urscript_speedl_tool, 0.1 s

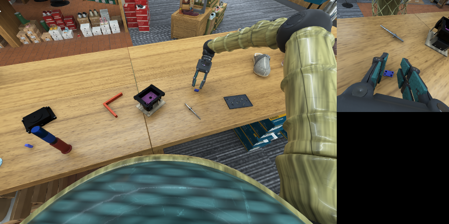R 183 606 654, -30 69 -66, -91 0 41, 35. Base. Camera 662, 0 81 59, 100 0 0

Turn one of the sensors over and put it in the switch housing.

speedl(in_tool([-0.034, -0.011, -0.002, 0.00, 0.57, 0.01]), a=5)
rq_move(175)
set_base([0.000, 0.000, 0.00])
